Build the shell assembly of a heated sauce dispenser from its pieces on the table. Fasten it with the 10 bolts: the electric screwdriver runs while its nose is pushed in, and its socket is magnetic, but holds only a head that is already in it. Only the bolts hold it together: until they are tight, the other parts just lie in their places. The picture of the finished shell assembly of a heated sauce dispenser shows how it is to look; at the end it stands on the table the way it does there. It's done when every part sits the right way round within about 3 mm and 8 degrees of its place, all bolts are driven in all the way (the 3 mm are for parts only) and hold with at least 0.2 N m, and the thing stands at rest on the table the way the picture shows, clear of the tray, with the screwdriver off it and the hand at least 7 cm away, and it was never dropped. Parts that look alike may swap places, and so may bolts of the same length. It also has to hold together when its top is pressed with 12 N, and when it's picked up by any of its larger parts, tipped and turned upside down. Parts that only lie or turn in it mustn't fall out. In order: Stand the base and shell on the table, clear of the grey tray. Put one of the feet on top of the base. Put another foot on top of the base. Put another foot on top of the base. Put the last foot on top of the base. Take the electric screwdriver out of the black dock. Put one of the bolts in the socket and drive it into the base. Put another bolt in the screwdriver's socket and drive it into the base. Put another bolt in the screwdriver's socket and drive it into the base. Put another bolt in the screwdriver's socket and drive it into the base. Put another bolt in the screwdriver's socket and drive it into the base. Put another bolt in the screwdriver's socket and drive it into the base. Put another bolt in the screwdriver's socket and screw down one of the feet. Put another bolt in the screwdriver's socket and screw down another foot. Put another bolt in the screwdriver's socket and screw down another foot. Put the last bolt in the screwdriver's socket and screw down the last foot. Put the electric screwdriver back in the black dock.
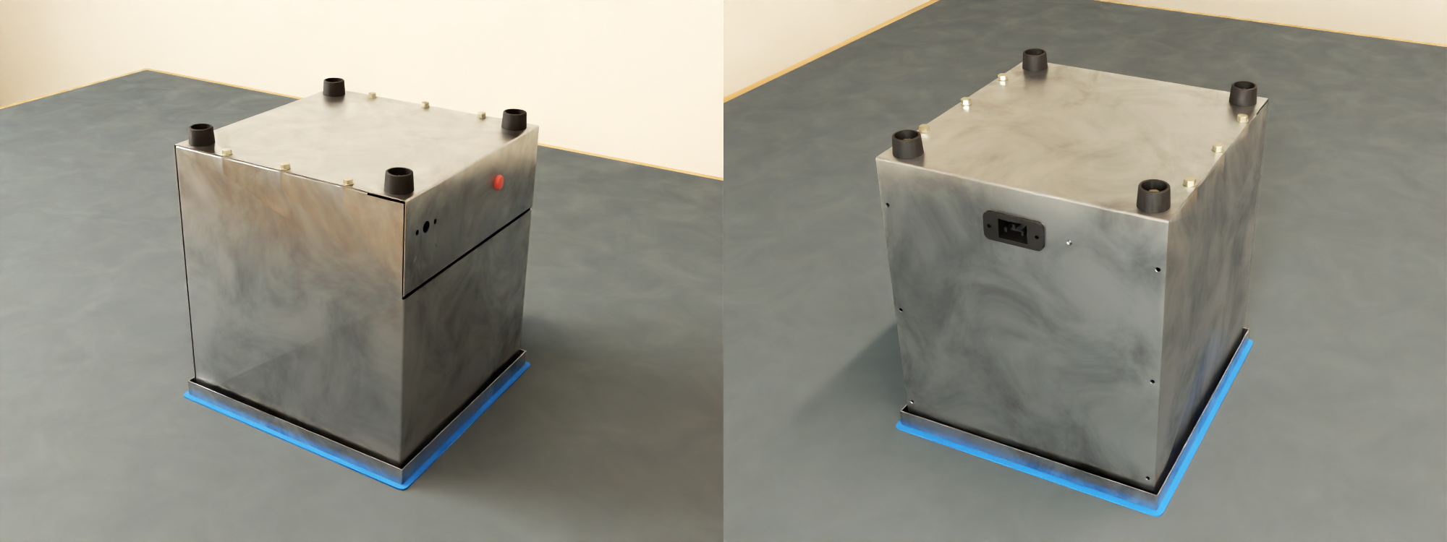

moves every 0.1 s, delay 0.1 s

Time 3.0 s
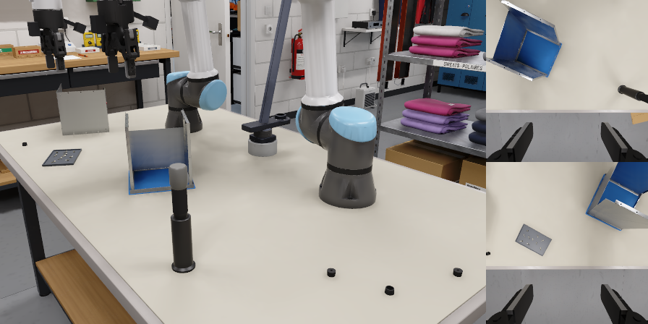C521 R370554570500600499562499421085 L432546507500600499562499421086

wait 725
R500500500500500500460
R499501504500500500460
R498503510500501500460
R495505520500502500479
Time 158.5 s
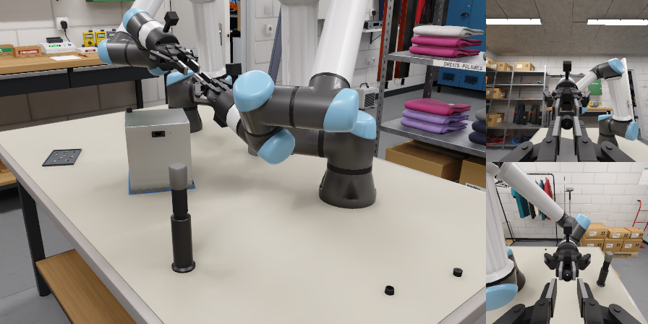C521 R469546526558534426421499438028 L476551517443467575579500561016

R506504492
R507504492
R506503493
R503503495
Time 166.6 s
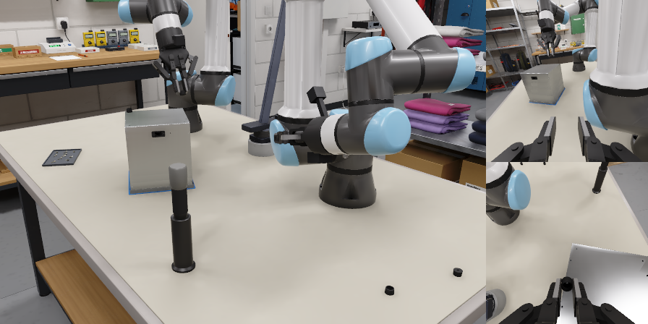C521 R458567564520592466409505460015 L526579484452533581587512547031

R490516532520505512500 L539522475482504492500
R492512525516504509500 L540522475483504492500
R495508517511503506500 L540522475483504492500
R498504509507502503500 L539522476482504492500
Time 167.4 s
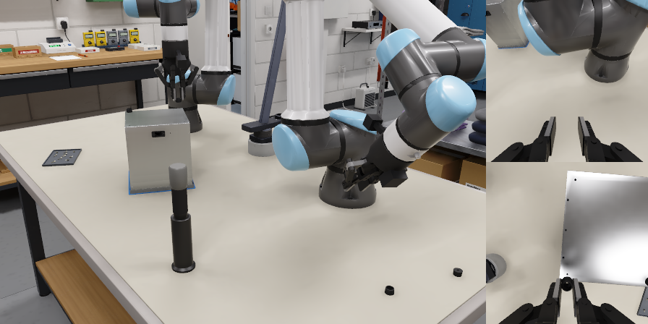C521 R453575581500600499405500469015 L561597462471577557594513531031

L540521474482504492500
L540521474482504492500
L540521474482504491500
L540521475482504491500
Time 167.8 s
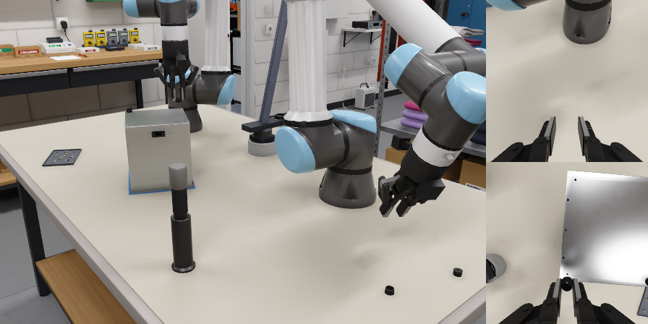C521 R453575581500600499405500469015 L578607451482591537597509524031

L540521475482504492500
L538519476482504492500
L534517478484503492500
L527514483487502494500
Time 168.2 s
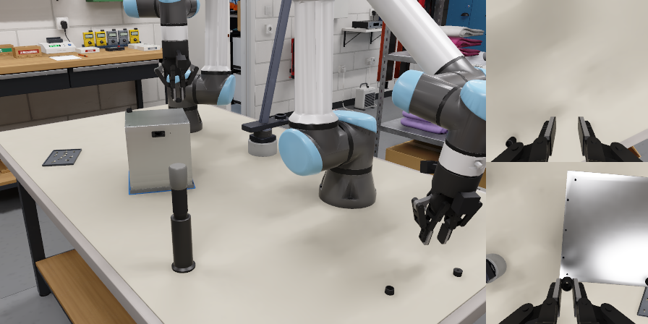C521 R453575581500600499405500469015 L595616441494599514598504517031

L518509489491502496500
L510504493495501497500
L503502497498501498500
L500501499
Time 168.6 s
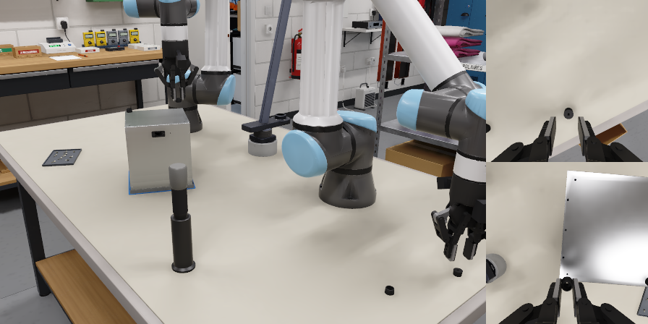C521 R453575581500600499405500469015 L604620436500600501599500515031

hold
hold
L500500500
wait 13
R500502500 L500502500
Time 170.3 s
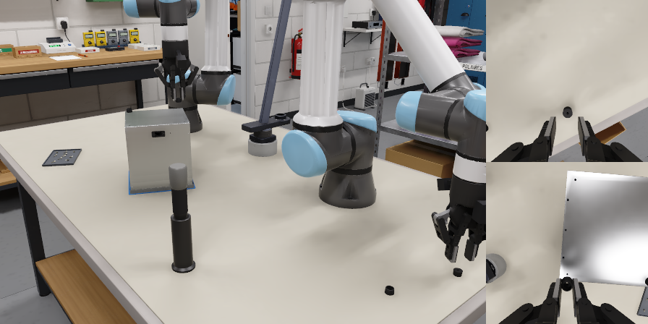C521 R453575581500600499405500469015 L604620435501600500599499514031

R500505499 L501505500
R500508499 L501509500
R500510500 L500513500
R500510500 L500514500
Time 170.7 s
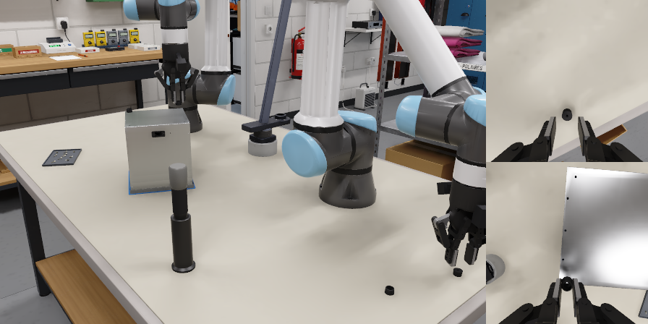C521 R453578580500600499405500469015 L604623435501600500599499514031

R500508501 L500511500
R500505500 L500506500
L500502500
R500501500500500500515 L500501500499500500469
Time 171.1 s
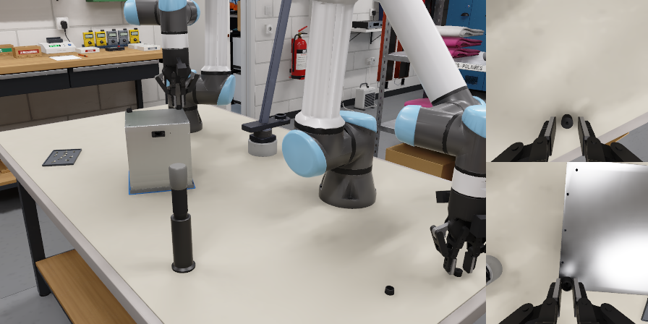C521 R453581580500600499405500469015 L604627435501600500599499514031

R500500500500500500513
hold
hold
hold
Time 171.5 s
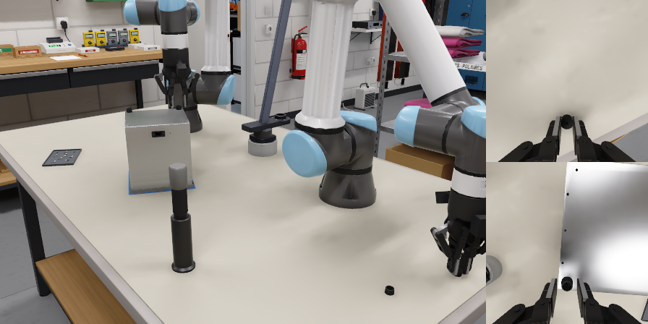C521 R453581580500600499405500469028 L604627435501600499599500514016

hold
R500498500 L500497500
R500492501 L500492500
R501484498498499500500 L498483501501500500500
R502475491495498498500 L494472504503499501500
R505473482491497494500 L486468509506499503500
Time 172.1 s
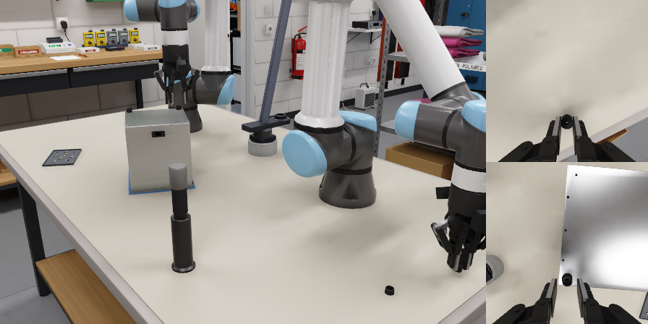C521 R453577580500600497405499469028 L604623435501600500599499514016

R508476471484496491500 L473470517511498505500
R510481463479494489500 L463476524516497507500
R511483460477493487500 L459478526517497507500
R512483459476494487500 L458479527518497508500
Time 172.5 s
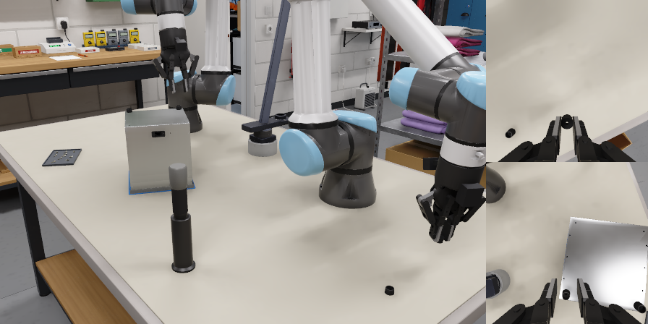C521 R456566569512597477407503462028 L594611442495599513598503517016

R512483459476494487500 L458479527518497508500
R512482459476493487500 L457479528518496509500
R512482460476493487500 L457479527518496509500
R512482461476494487500 L458480526518497509500
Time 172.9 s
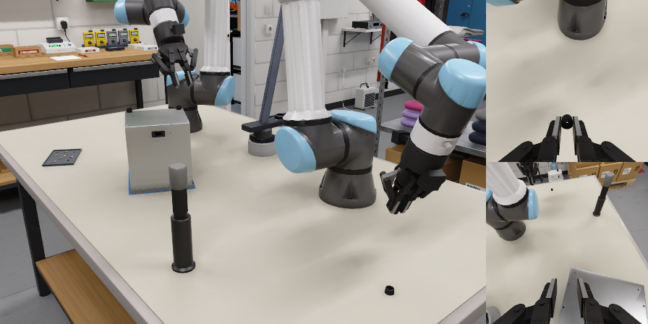C521 R462558551532580449412505452028 L575602454484592536597508523016

R511482461475494486500 L458479527519497509500
R510483463476494487500 L458479527519496508500
R509486468479494489500 L458479527518496508500
R508489475484495491500 L458479527518496509500
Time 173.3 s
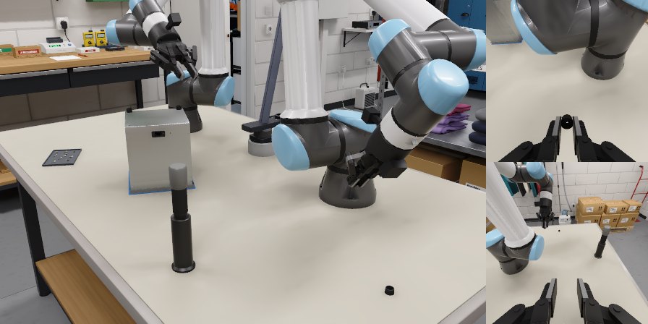C521 R466550534550552430418502443028 L557593466473577557595511530016

R505493484489497493500 L458478527518496509500
R503496491493498495500 L458478527518496508500
L457478526518496508500
L457478526518496509500
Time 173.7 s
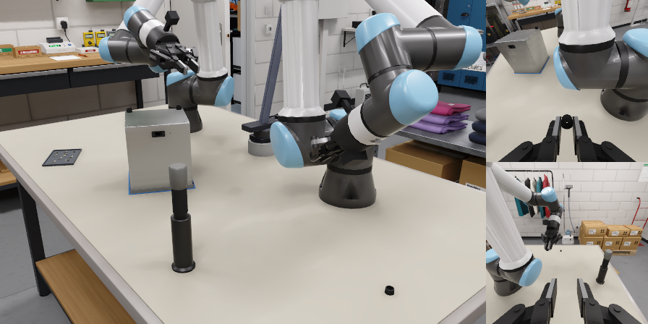C521 R469546527557535426421500439028 L539584477462558572592512538016

L458478526518496509500
R500501500 L459478526518496508500
L459478526518496508500
L458479526518495508500
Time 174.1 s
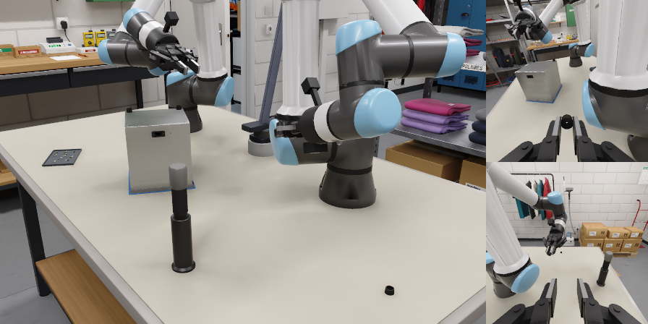C521 R469546527558534426421500438028 L521574489454533582589512545016

L459479526518495508500
L460479525517495508500
L459479525517495508500
L459479525518496507500
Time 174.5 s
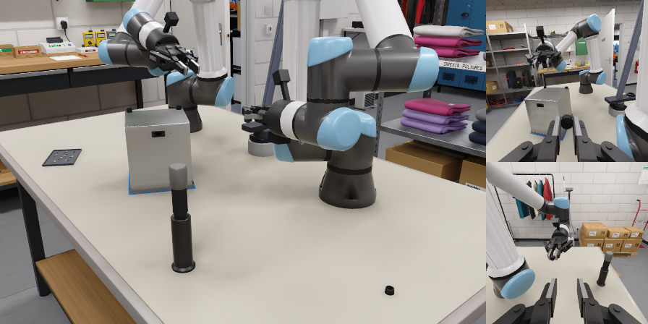C521 R469546527558534426421500438028 L503565500447506585585509552016

L460479525518496507500
L461479523517495507500
L464481520515495506500
L471486516512496505500
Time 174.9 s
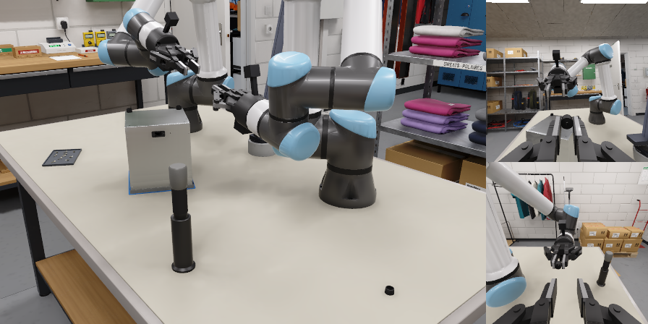C521 R469546527558534426421500438028 L485555511444480580582504558016

L481491511509497504500
L489496506506498502500
hold
L499500500
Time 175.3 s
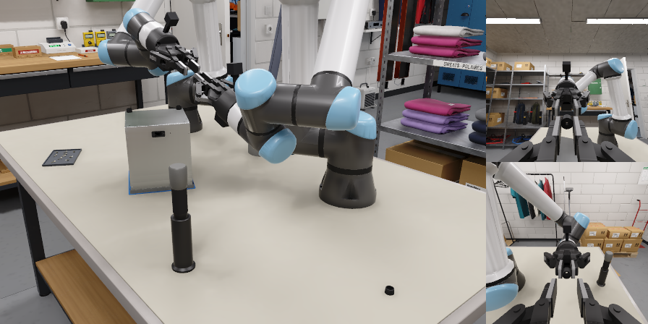C521 R469546527558534426421500438028 L476551517442467575579500561016

hold
hold
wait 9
R501500498
R503501496
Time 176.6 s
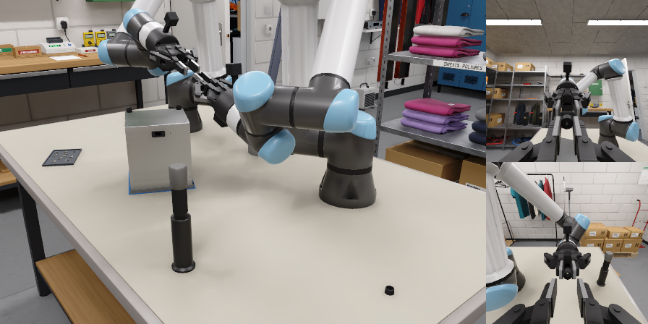C521 R469546526558534426421500438028 L476551517442466574579500561016

R505502493
R507502491
R507502492
R504502494
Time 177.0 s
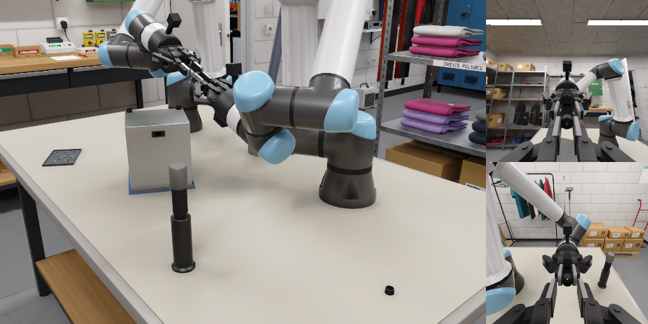C521 R471547523558534426421500438028 L476551517442466574579500561016

R502502496
hold
R501500500
R500500500499500500472
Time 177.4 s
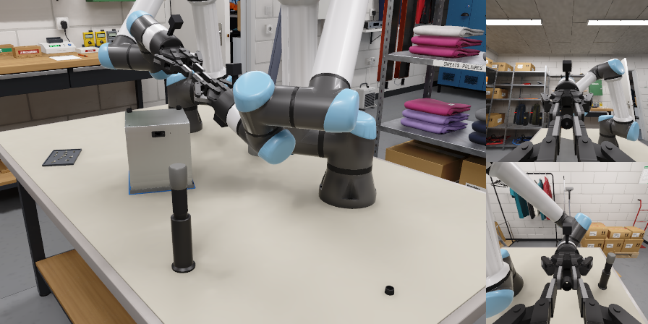C521 R472548522558534426421500438028 L476551517442466574579500561016

R500500500
hold
hold
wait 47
L500500500500500500515
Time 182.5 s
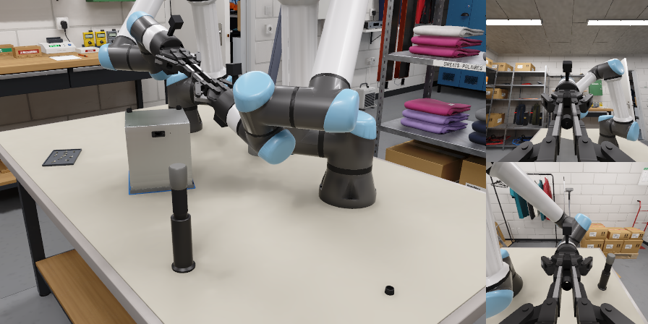C521 R472548522558533425421499438014 L476551517442466574579500561016

hold
hold
hold
hold
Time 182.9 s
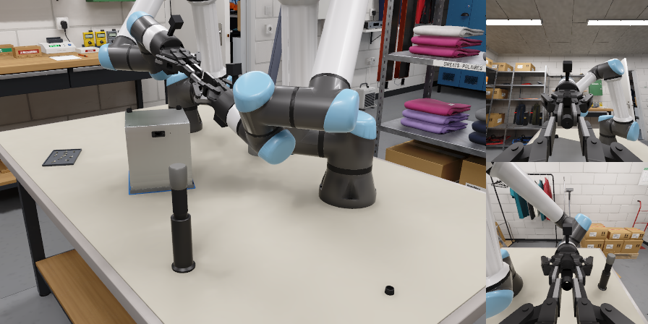C521 R472548522558533426421499438014 L476551517442466574579500561031

hold
L500500499
L503502496
R500499501 L507505491
R497498504 L514510483498501500500
R493497508501500501500 L521514475495501499500
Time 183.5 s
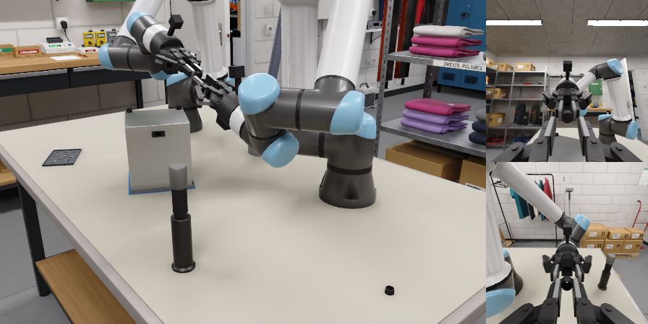C521 R472548522558533426421499438014 L478552514442466574579500561031

R489499514506501503500 L527519470489503496500
R488504517511503505500 L530523468483505494500
R491512515516505509500 L531525468480505494500
R494519513521506512500 L531525468480505493500
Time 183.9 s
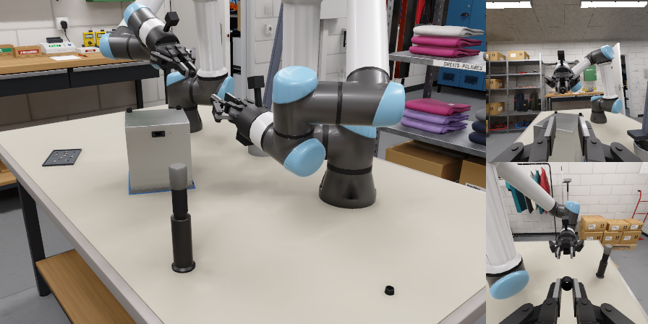C521 R468549528554543428419502441014 L490561500444484582582506557031

R496521513523507513500 L531525469479506493500
R495520513523507513500 L531526468479506493500
R495520513523507513500 L531526468479506493500
R496520513523506513500 L531526468479506493500
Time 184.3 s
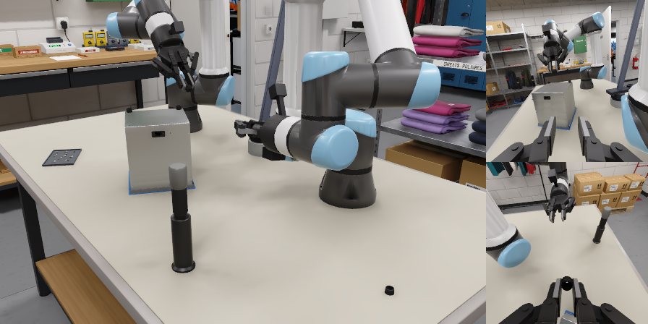C521 R465558533538573443414505450014 L504573486450514586587514548031

R496520514523506513500 L532525468478506493500
R495520514523507513500 L532525467478506493500
R496520513523507513500 L533525467478506492500
R496519512523506512500 L532525467479505492500
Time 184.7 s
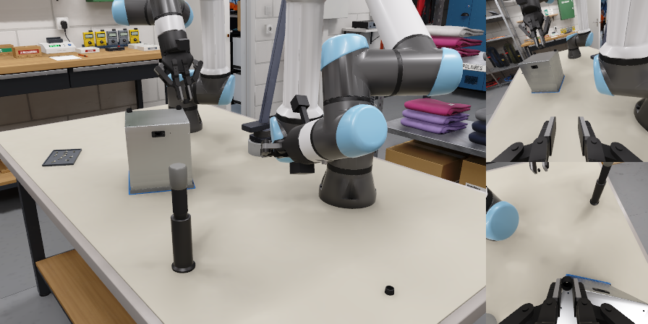C521 R463567539518593469408505460014 L518584472460545580592518536031

R496516510520505511500 L532525467479505493500
R497513508517504510500 L533526466479506493500
R498509506511503507500 L532526466479506493500
R499506503507502504500 L532526466478506492500
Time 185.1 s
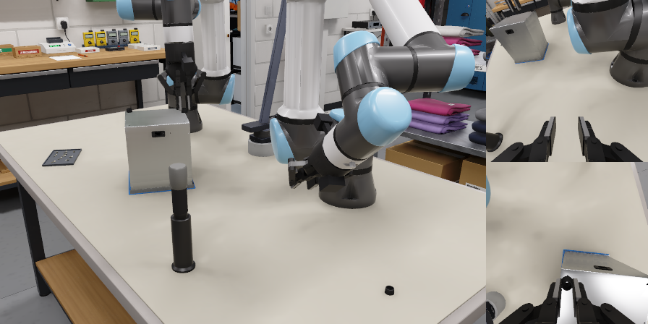C521 R462574544502600495405500468014 L532595458471570566596517524031

R500504501 L532524466478506492500
L532524466478505492500
R500500499 L532524466478505493500
L533523466478506493500
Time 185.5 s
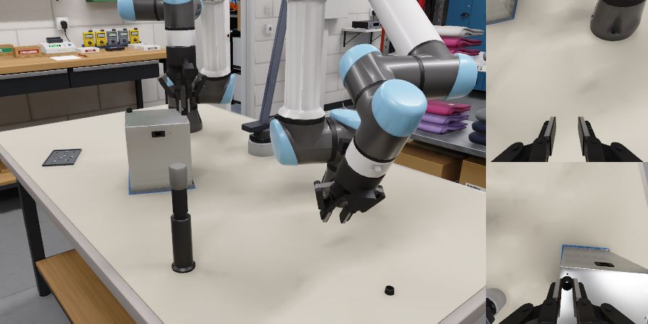C521 R461575544500600499405499469014 L546606443483589543598513512031

L534523465478506492500
L533523466478505492500
L529521469480505493500
L523517474483504494500
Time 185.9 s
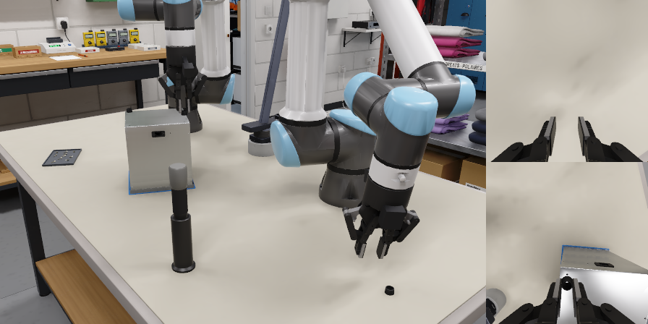C521 R461575544500600499405500469014 L561616428495599515600505501031

L516512482488503495500
L510508489492502497500
L504503495
hold
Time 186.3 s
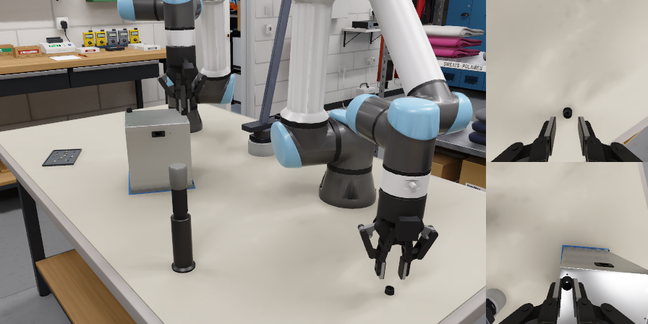C521 R461575544500600499405499469014 L567621422500600501600500497031

hold
hold
hold
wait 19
R500503500 L500504500
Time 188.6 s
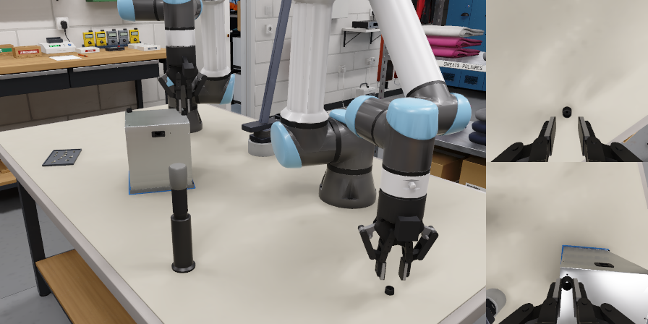C521 R461575544500600499405499469014 L567621422500600500600500497031

R500506500 L500508500
R500509500 L499512500
R500509500 L499514499
R500508500 L500513500
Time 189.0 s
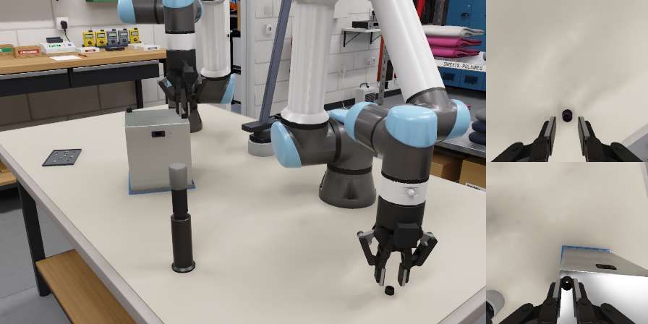C521 R461578544500600499405500469014 L567624421500600500600500497031

R500506500 L500510500
R500504500 L500505500499500500500
hold
hold
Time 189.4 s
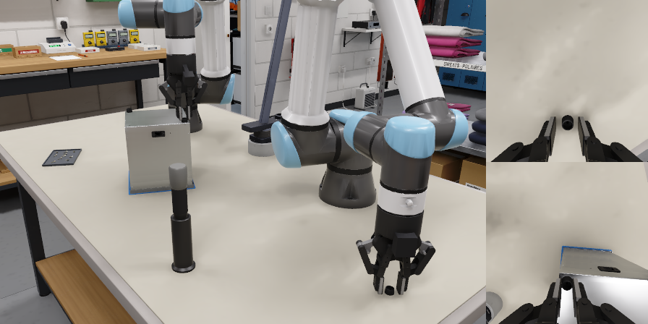C521 R461580544500600499405499469014 L567628421500600500600500497031

hold
R500500500500500500514 L500500500500500500469
hold
hold
hold
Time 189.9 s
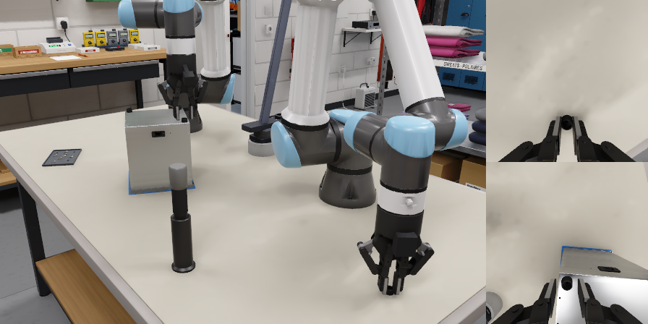C521 R461580544500600499405499469028 L567628421500600500600500497015

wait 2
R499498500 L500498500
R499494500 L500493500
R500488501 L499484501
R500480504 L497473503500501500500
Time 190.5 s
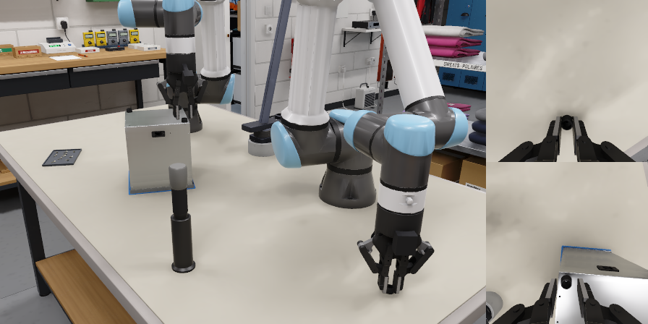C521 R461579544500600499405499469029 L567627421500600500600500497015

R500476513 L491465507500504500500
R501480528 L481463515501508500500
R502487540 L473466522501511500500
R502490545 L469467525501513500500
